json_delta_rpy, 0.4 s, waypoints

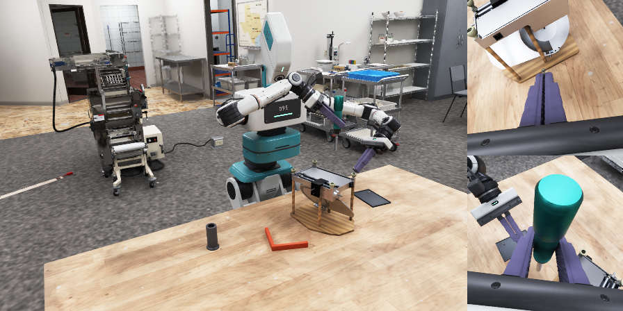R 460 69 372, 54 54 -64, 71 -71 0, 31. L 475 154 160, 6 -79 -61, -97 8 -21, 2. Base. Camera 1533 -942 768, -85 41 -34, 45 89 -5

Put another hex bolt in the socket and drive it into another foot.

{"right": {"position": {"x": 30.4, "y": 48.6, "z": 6.7}, "rotation": {"roll": 0.5, "pitch": -0.8, "yaw": 0.0}, "grip": 0.00}, "left": {"position": {"x": 3.5, "y": -30.2, "z": 47.6}, "rotation": {"roll": -25.9, "pitch": 11.2, "yaw": 3.9}, "grip": 0.00}, "base": {"forward": -0.2, "left": 0.0, "turn_left": 0.0}}
